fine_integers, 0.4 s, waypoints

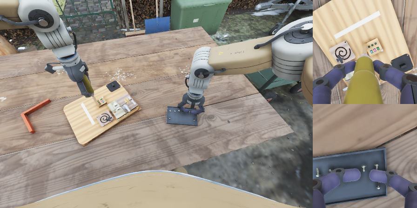R 411 -165 12, -2 -7 -100, -25 -97 7, 12, tips 0 -14 130, 0 14 130. L 439 280 157, 0 4 -100, 97 24 1, 22, tips 0 19 145, 0 -20 146. Base. Head 0 57. Camera 93 1 584, 54 0 -84, 0 -100 0
41081,-16540,1196,30464,-3809,-209,1163,0,-1437,13027,0,1385,13021,43897,27967,15661,-19260,-24508,-459,2222,0,1892,14523,0,-1990,14630,0,0,0,-12,9943

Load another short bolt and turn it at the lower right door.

41135,-16626,465,30092,-6041,-323,1177,0,-1473,13034,0,1421,13043,43912,28004,15558,-19264,-24508,-483,751,0,-995,12984,0,2386,11962,0,16,-6,-18,9943
